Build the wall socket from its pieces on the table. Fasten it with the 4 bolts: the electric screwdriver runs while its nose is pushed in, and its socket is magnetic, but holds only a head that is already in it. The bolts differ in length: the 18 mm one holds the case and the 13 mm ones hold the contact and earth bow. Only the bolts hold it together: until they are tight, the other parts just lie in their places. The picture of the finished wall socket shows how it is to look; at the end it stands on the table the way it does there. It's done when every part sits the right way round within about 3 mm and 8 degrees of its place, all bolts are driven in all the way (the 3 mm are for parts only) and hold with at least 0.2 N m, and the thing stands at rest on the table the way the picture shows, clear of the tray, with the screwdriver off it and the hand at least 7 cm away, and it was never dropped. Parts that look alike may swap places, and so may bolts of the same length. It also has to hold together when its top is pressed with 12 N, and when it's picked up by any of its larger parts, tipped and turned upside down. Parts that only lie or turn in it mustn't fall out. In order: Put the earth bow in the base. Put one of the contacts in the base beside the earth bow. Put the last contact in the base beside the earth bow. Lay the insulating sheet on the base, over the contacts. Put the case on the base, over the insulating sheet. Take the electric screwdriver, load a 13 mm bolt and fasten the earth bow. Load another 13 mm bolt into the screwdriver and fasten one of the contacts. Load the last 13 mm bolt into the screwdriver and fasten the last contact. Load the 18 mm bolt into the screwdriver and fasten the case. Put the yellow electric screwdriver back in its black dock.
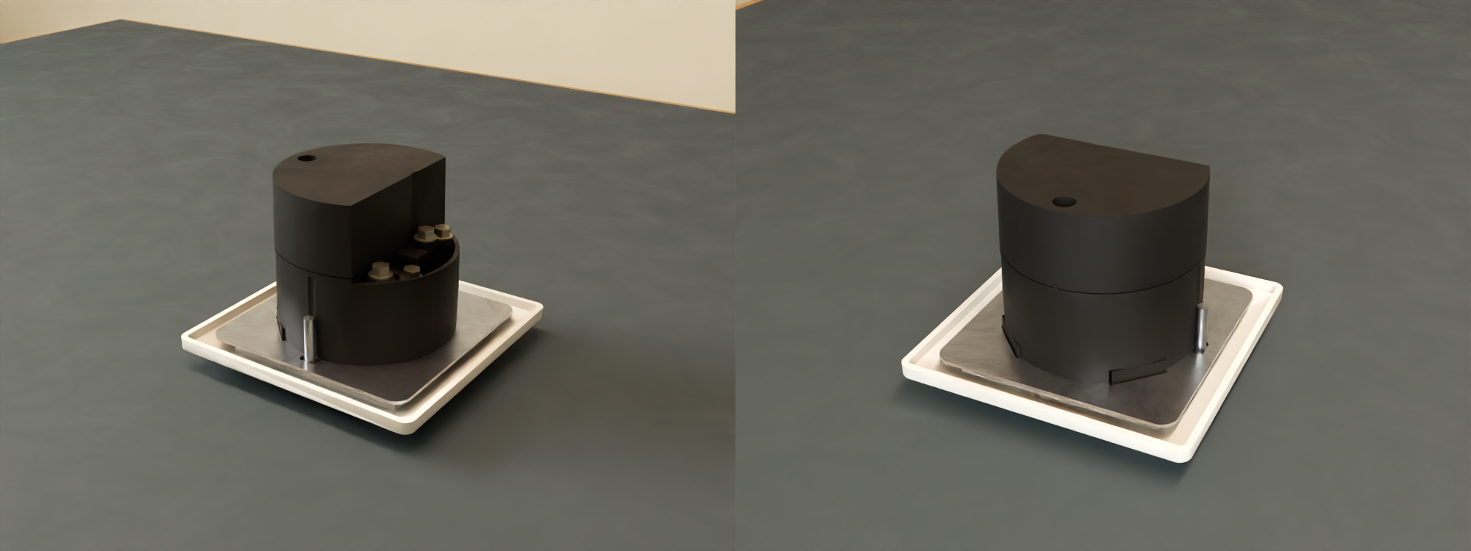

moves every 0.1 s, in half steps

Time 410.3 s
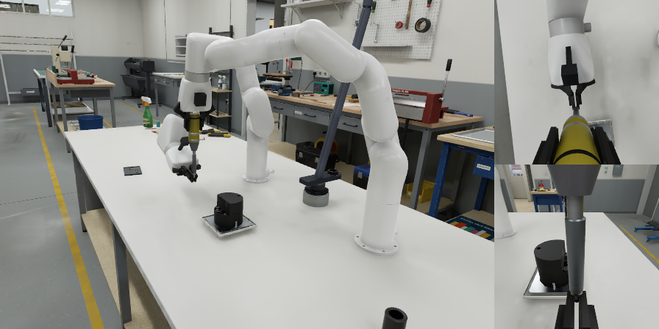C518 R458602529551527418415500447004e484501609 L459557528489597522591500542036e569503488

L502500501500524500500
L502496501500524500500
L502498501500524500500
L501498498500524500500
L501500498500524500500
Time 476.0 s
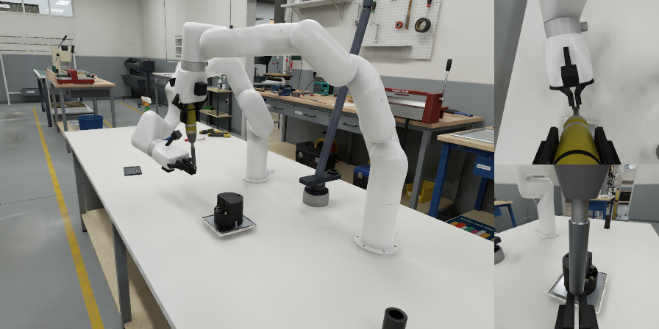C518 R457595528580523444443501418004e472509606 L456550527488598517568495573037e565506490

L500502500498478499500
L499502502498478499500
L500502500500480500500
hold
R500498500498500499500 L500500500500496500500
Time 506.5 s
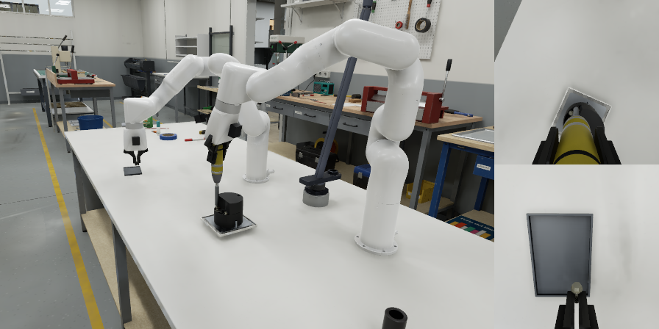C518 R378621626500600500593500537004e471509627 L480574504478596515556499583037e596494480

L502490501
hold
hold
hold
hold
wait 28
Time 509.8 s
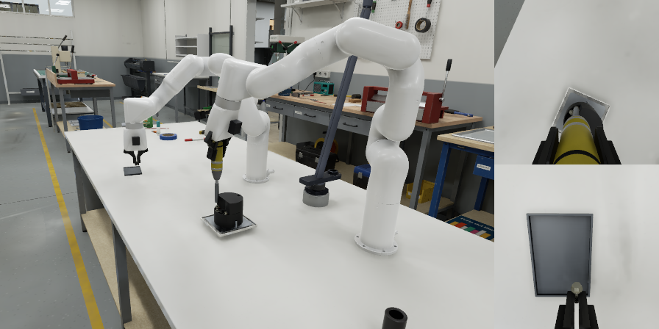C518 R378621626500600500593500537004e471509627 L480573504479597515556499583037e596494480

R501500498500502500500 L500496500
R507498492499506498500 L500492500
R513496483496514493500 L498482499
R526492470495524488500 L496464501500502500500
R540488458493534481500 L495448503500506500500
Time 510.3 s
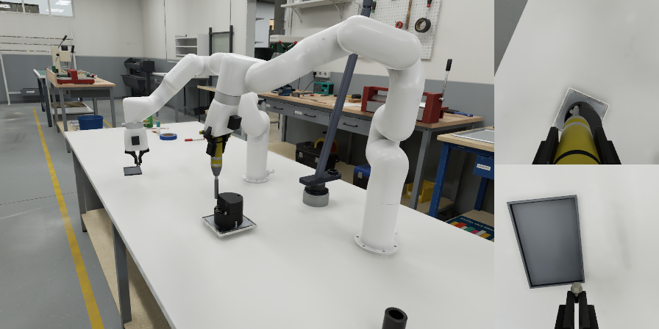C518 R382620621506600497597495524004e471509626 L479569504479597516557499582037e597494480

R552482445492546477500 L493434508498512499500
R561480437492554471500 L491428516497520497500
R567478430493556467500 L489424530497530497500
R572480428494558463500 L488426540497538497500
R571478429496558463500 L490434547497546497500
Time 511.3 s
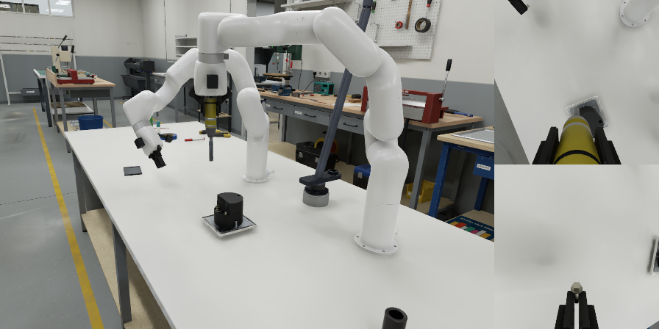C518 R417609584549581468553443437004e477504619 L473543524498598521599499514037e578499484

R568478433512548452500 L484490545504566499500
R573480432513546450500 L487496542506562500500
R571480429515542448500 L490498534506552500500
R569478429518540447500 L491500524504540499500
R572476426520536446500 L495500517504526501500
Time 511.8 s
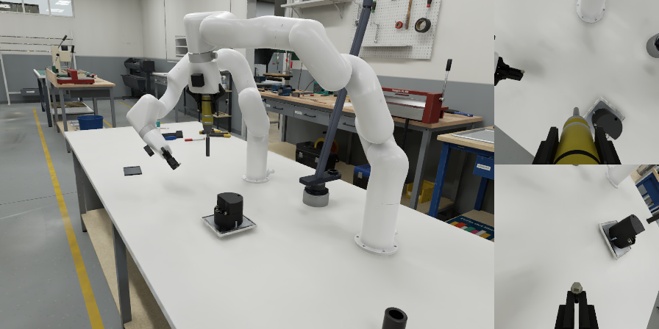C518 R436604565567560455496443418004e477504616 L470543533510597524594499467037e563507488

R569476429522534446500 L497500510502512501500
R568476433525532445500
R567478437525528445500
R569476437525524445500
R570478435524520449500
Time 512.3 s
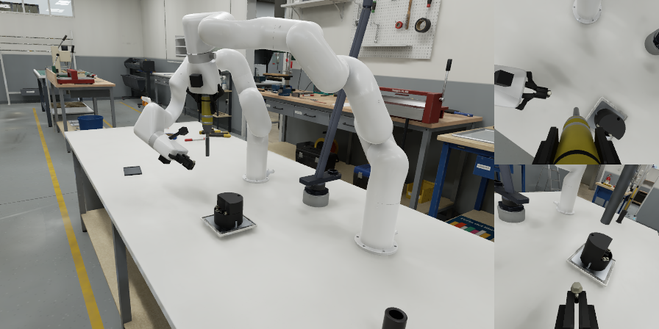C518 R454597547578534447453477415004e477504612 L470543534510597524593499464037e561508488

R567482437522516454500
R561486441517514463500e504498493
R551492455511510476500
R536498469506506487500
R522500482
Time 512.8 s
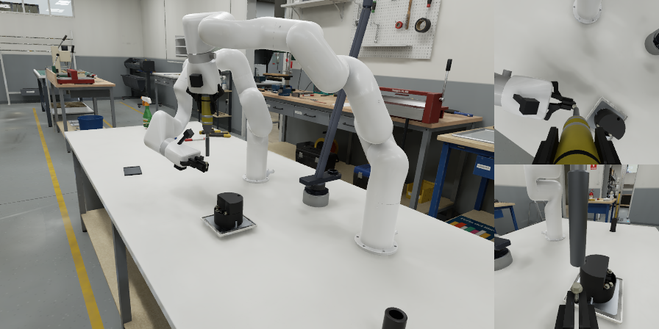C518 R467595536580521444442500418004e478504610 L470543534510597524593499464037e561508488

R514500489
R506500493
R501500498500500500500
hold
hold
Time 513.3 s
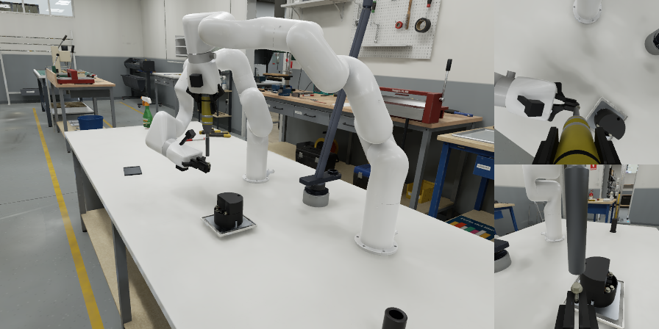C518 R468595534580521443442500418004e479504609 L470543534510597524593499464037e561508488

hold
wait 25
L502504499
L505510497
L506516495
L506518495
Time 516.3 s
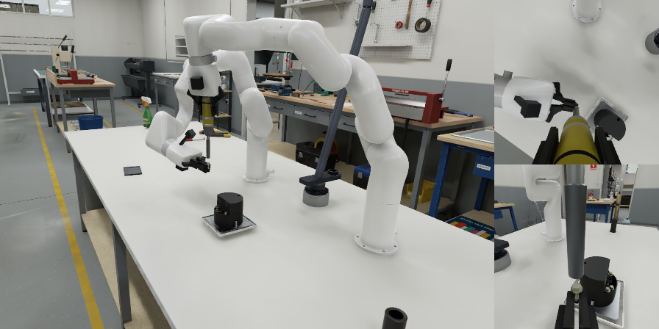C518 R468595534580521443442500418004e479504609 L471545533510597524593499464037e563507488

L505514497
L502508499
hold
hold
hold
L502498501
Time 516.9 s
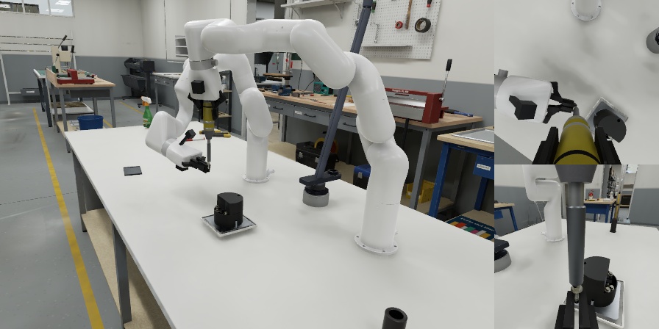C518 R468595534580521443442500418004e479504609 L471548533510597524593499464037e565506487

hold
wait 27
L498498499
L496498499
L496498501
hold
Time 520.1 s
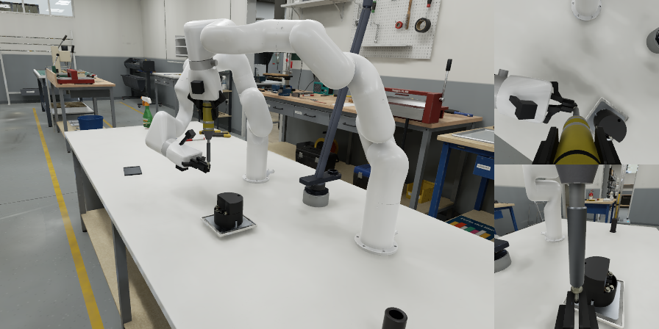C518 R468595534580521443442500418004e479504609 L471548533510597524593499464037e564506487

hold
hold
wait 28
L501500498
hold
L500502500
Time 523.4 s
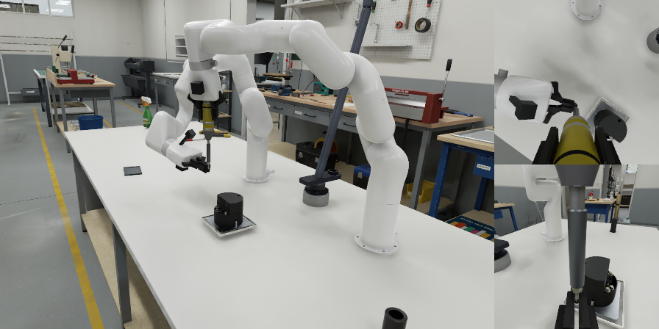C518 R468595534580521443442500418004e479504609 L471548533510597524593499464037e564506487

L500502500
L500504500
L500502500500496500500
L500502500500486500500
L500504500500478500500
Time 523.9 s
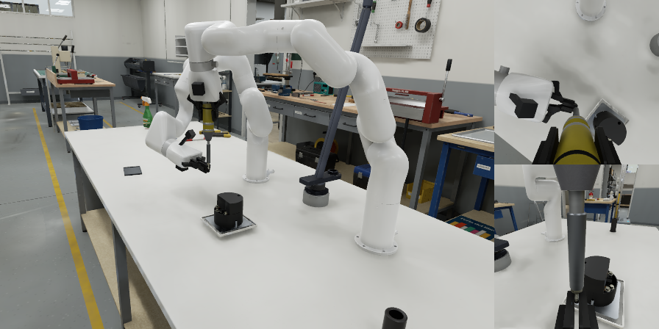C518 R468595534580521443442500418004e479504609 L471549533508597525595499470037e565505487

L498504499500476500500
L498504499500476500500
L499502498500474500500
L498502499500474500500
L500502500500476500500
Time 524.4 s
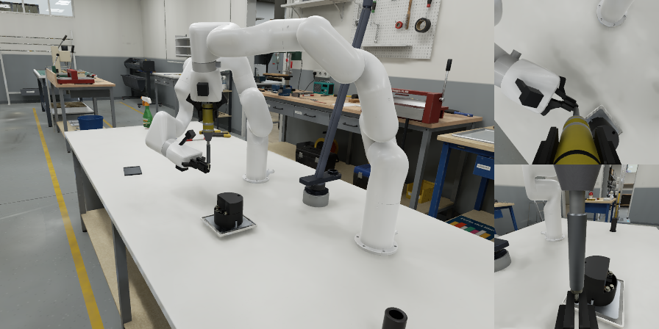C518 R468595534580521443442500418004e479504609 L471549533503597526600499493037e570503487

L500502500500476500500
L500500500499476502500
L498500499500476500500
L498500499500476500500
L498500499500476500500
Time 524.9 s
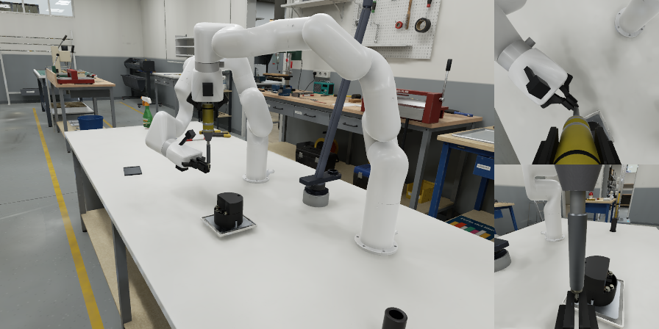C518 R468595534580521443442500418004e479504609 L470549533497596526599499515037e573501486

L499500502500476500500
L500500500499476502500
L499500498499474502500
L498500499500476500500
L498500499500476500500
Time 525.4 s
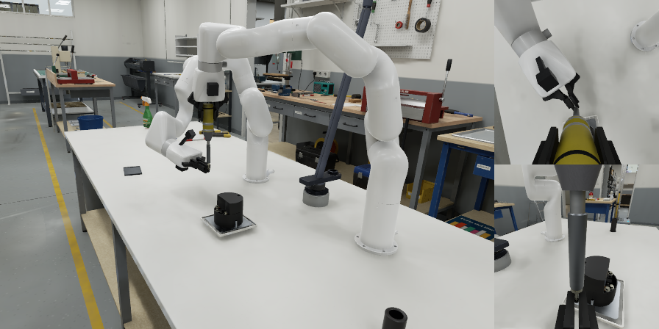C518 R468595534580521443442500418004e479504609 L470549533492597525594499535037e577499486

L500500500500476500500
L500500500500476500500
R500498500 L499500498502476501500
L498500499500474500500
L499500502499476502500
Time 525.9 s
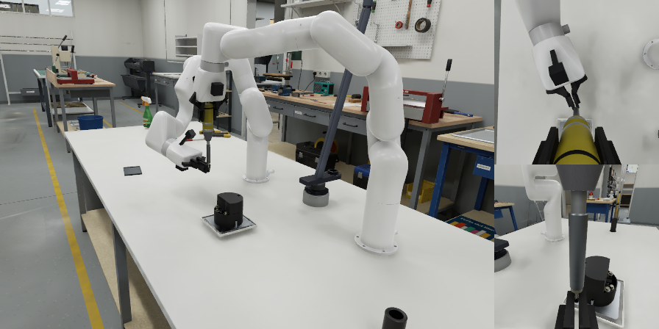C518 R468595534580521444442500418004e479504609 L470549533487597522582498558037e579498486

L500500500499476502500
L499498498500476500500
L499500498500476500500
L500500500499480502500
hold
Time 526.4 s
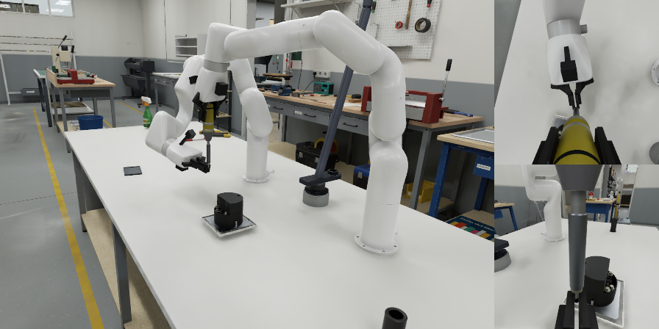C518 R468595534580521443442500418004e479504609 L470549532482597519569498573037e582497486

L498498499500498500500
hold
L498500499
L500500500
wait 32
L500496500
L500494500
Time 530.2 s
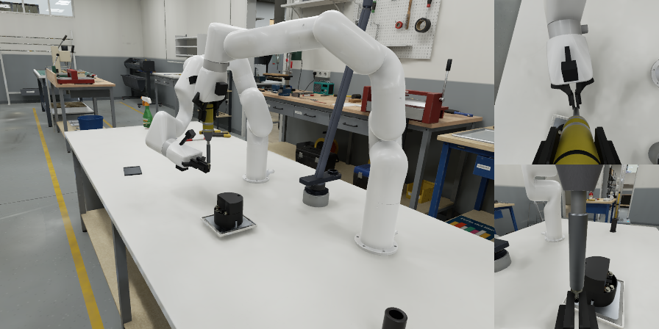C518 R468595534580521443442500418004e479504609 L470549532483597519569498573037e582497486

L500488500
L500480500
L500474500
L500474500
R500502500 L500482500
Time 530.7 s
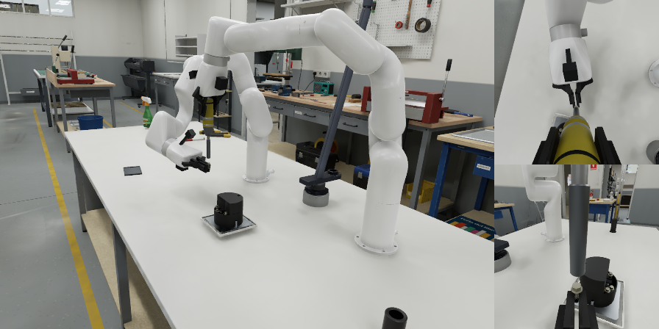C518 R468594534580521443442500418004e479504609 L470544532482597519569498573037e582497486

hold
hold
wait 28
L500504500
L502510501
L502516501
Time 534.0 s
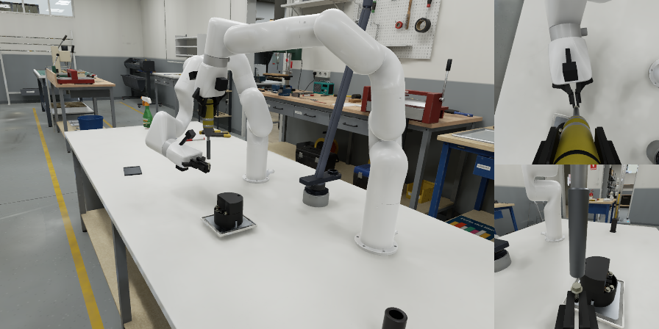C518 R468595534580521443442500418004e479504609 L470546532482597519569498573037e581497486

L502514501
L502510501
R500498500 L500504500
hold
hold
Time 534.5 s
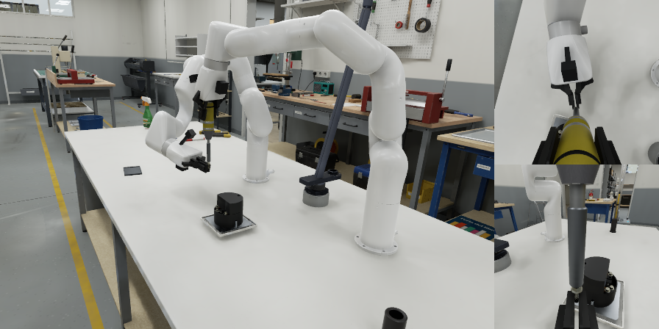C518 R468594534580521443442500418004e479504609 L470548532482597519569498573037e582497486

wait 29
L500500500
L500502500
L502504501
L502504501
L502502501
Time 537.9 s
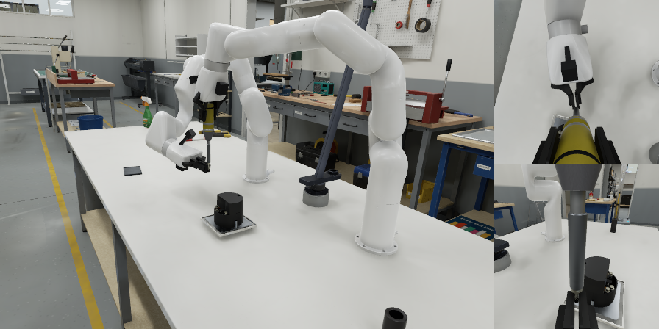C518 R468595534580521443442500418004e479504609 L470549532482597519569499573037e582497486

R500500500 L500504500500504500500
L500504500500514500500
L501504498500522500500
L501504498500524500500
L500502500500524500500
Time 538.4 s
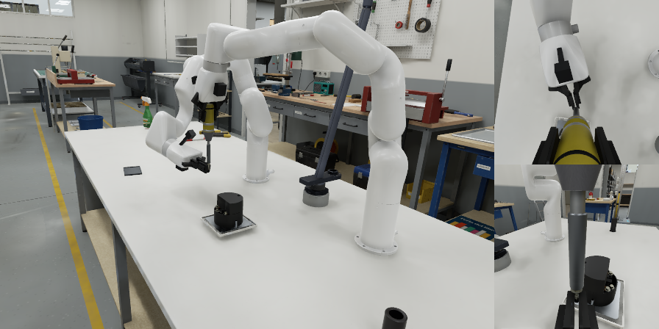C518 R468595534580521443442500419004e479504609 L470549532484596521578499563037e581497486

L500502500500524500500
L500502500500526500500
L500502500500526500500
L500502500502524501500
L501500498502524501500
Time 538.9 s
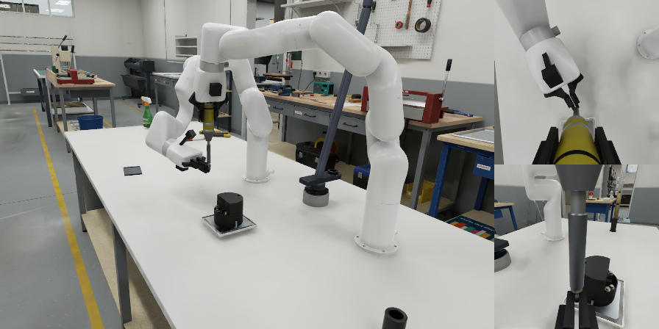C518 R468595534580521443442500418004e479504609 L470549532490596525590498543037e579498486

L500500500500524500500
L502500501500524500500
L500500500500524500500
L500500500502524501500
L500500500500526500500
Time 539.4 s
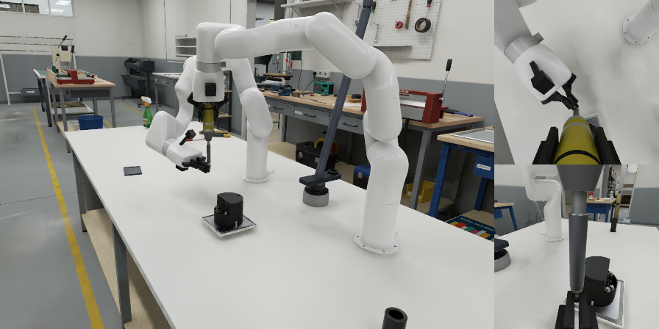C518 R468595534580521443442500418004e479504609 L471549532496596527598498522037e575500486

L500500500500526500500
L500500500500524500500
L500500500502522501500
L500500500502524501500
L500500500500524500500
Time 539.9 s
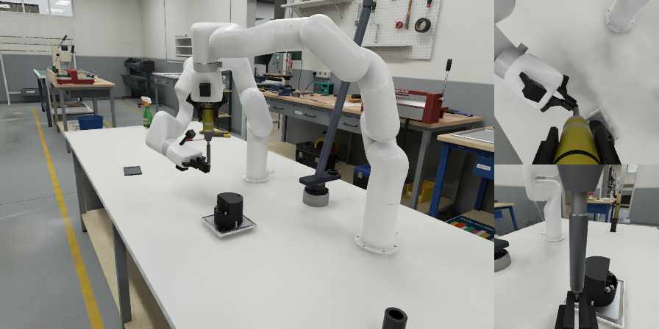C518 R468595534580521443442500418004e479504609 L471549532502596528600498499037e571502486

L500500500500524500500
L500498500500524500500
L500494500502524501500
L502496501502524501500
L500498500502524501500
